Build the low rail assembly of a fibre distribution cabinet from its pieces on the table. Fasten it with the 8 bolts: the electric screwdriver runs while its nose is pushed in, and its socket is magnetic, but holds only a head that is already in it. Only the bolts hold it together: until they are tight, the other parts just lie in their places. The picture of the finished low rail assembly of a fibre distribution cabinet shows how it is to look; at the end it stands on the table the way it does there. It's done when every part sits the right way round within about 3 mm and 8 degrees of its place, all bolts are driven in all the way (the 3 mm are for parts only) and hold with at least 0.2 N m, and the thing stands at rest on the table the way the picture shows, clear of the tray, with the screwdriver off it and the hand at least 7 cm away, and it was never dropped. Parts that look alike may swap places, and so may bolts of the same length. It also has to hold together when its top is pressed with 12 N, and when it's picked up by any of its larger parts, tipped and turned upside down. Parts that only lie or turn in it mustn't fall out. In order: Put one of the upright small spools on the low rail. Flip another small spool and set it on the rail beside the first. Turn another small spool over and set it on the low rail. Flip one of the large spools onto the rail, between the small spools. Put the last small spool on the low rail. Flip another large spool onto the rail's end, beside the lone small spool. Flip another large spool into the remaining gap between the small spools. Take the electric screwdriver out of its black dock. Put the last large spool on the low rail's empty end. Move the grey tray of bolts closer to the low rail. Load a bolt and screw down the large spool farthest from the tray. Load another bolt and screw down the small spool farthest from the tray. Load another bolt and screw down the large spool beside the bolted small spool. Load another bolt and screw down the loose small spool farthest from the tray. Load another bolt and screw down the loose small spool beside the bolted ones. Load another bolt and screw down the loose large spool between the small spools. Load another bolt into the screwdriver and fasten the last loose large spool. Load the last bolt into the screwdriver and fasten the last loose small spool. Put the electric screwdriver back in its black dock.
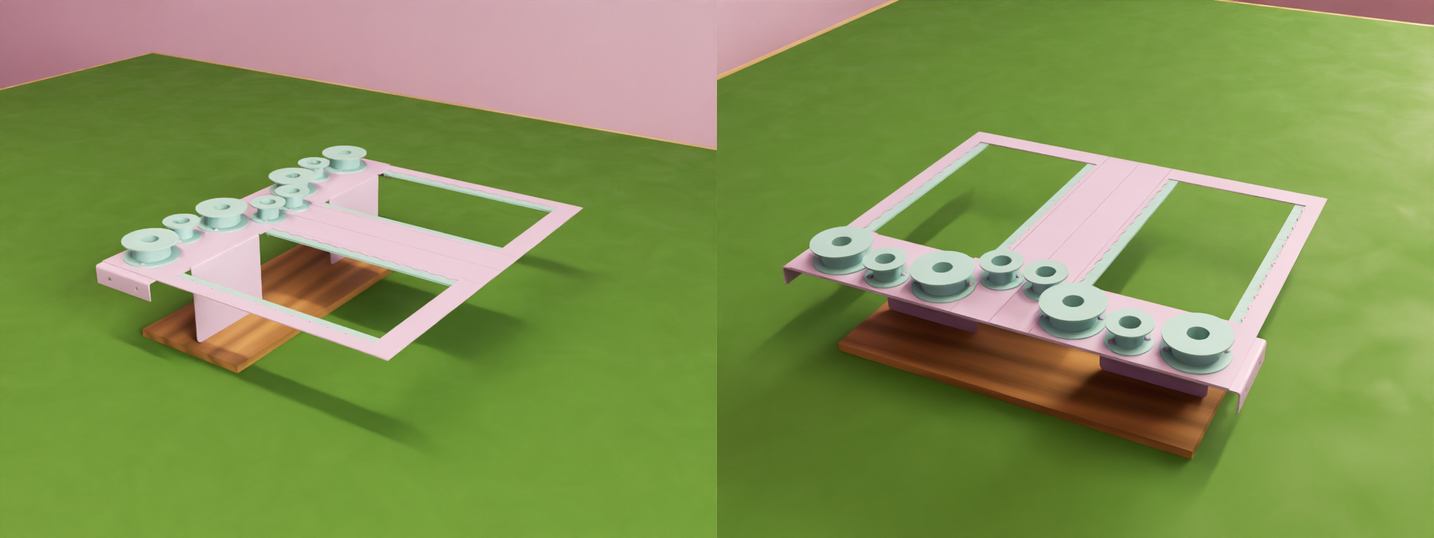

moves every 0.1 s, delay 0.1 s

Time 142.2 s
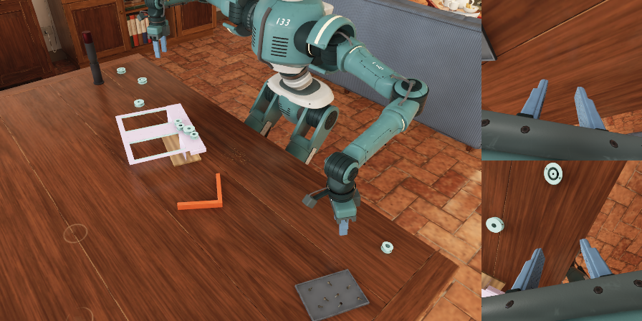C540 R417661620500600500525500597055e463612679 L572689405520598505494496600042e611617456

L533507473498492497500
L525502477498494498500
L517503486499496499500
L509502492
hold
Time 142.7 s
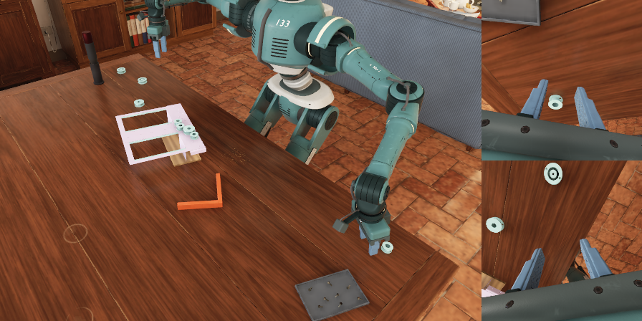C540 R417661620500600500525500597055e463613679 L585691394522597506482498598042e608618455

hold
hold
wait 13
L500500500500499500500
L501500500499495500500
L502499500497489500500
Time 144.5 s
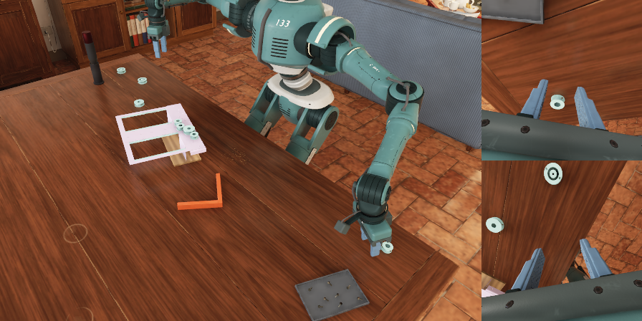C540 R417662620500600500525500597055e463613679 L586691393523597505482499598042e608618454

L505499500494480501500
L508500500492470502500
L512501500491460503500
L514501501491454504500
L514501501491451504500
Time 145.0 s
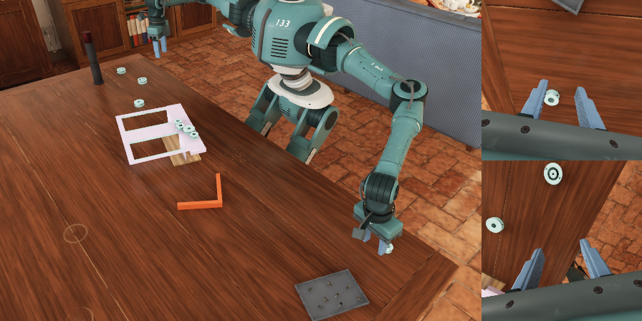C540 R417662620500600500525500597055e463613679 L589691393518598504442507581042e612618456

L514501500491450504500
L513501500492450504500
L513501500494450505500
L513501500495450505500
L512501500496451504500
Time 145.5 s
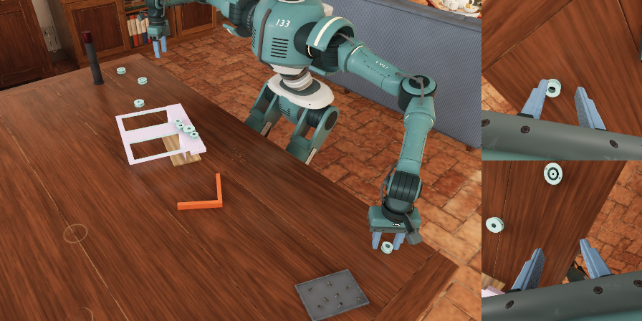C540 R417662620500600500525500597055e463613679 L596692392507600501400507502042e618616460

L511501500497456504500
L509501500498463504500
L507501500499474503500
L504501500500484502500
L502500500500492501500
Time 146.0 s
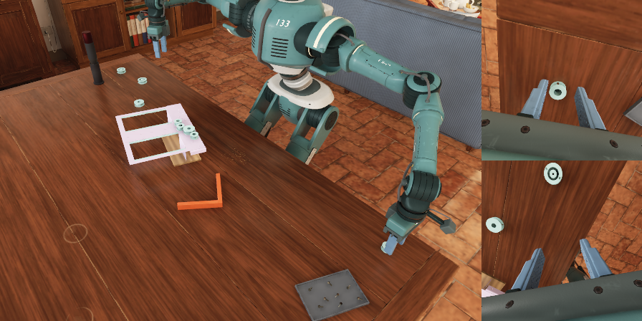C540 R417661620500600500525500597055e463613679 L602692392499600499424499435042e622615462

hold
hold
hold
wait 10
L499501502500501500500
L497502505500502500500
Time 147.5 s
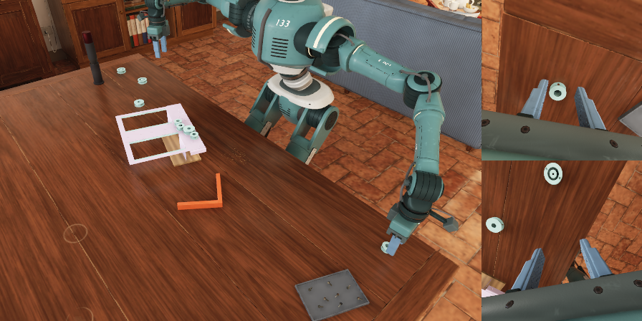C540 R417662620500600500525500597055e463613679 L603692392498600499429498430042e622615462

L496504507500503499500
L496507507500504499500
L496509506500503500500
L497509504
L499507502
